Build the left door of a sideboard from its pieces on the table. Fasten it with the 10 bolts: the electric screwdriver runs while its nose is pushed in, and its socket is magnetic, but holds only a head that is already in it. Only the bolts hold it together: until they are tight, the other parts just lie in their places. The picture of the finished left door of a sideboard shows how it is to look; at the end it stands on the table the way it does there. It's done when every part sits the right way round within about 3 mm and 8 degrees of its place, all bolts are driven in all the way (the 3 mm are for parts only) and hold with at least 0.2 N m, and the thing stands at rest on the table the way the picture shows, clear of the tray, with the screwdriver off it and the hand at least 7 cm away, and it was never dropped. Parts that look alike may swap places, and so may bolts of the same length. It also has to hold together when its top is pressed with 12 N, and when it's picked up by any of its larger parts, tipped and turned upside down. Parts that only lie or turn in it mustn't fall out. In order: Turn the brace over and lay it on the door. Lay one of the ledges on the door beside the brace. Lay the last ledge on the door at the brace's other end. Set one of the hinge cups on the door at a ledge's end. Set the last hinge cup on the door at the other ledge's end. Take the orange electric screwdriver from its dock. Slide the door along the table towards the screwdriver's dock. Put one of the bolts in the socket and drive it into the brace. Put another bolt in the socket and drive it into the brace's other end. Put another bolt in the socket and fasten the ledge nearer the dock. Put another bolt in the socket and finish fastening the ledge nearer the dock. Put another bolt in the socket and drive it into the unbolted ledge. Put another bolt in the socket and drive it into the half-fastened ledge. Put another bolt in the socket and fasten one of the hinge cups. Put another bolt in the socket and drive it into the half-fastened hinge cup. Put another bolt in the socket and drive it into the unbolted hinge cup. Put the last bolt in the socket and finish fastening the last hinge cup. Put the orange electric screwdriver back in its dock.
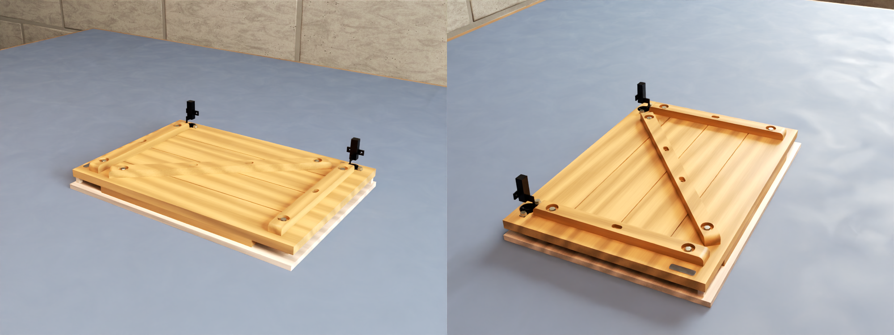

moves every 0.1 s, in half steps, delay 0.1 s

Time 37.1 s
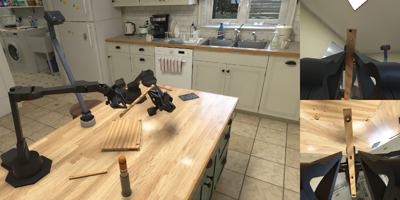C526 R459640520561573531478478595032 L489618523436430468473482595015

hold
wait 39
R505484503501500494500
R511480506502500492500
R516484509
R518488510502500492500
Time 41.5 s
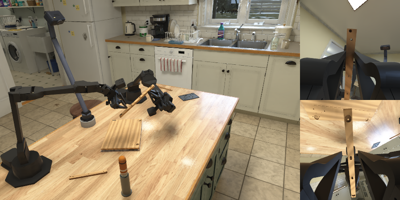C526 R460641520561573531478478595032 L489619523436430468473482595015

R520490512
R518492510
R516492511
R514490509
R514488509
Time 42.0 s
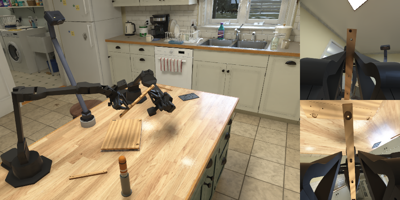C526 R462643522562572531478479595032 L489619523436430469473482595015

R513486509503500495468
hold
hold
R507478506
hold
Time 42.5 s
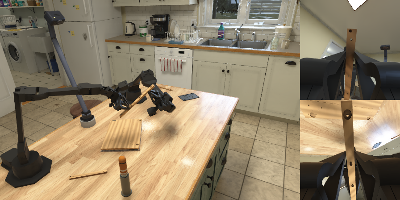C526 R463644522562572531478478595015 L489619523436430469473482595015

hold
hold
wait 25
L495480505496502499518
L495480505494502499500
R505478503502500492500
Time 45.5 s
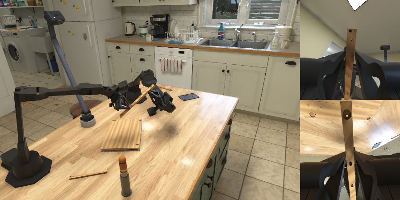C526 R463644522562572531478478595014 L489619523436430469473482595029

hold
R505478503 L495482505494500499500
hold
L497482505
L508496510496500499500
R501480504503500496500 L521512517498500498500
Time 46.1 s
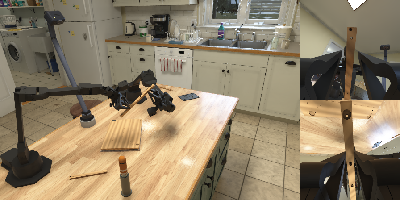C526 R464644522563572531477479595014 L489618523436429469473483595033

R492486509505504505500 L534516533504494491500
R481492514509512516500 L545510552510488482500
R460506527514522531500 L545502581518480473500
R441522539516530540500 L539484608523476466500
R425542550514540550500 L531492621530474465500
